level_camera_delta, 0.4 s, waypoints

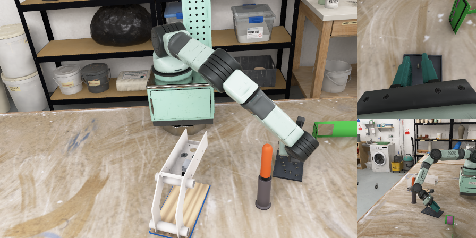R 337 780 974, 10 66 75, 99 0 -13, 24. Camera 1579, -4 54 84, 100 8 0

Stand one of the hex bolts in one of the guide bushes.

R500507500500496500486
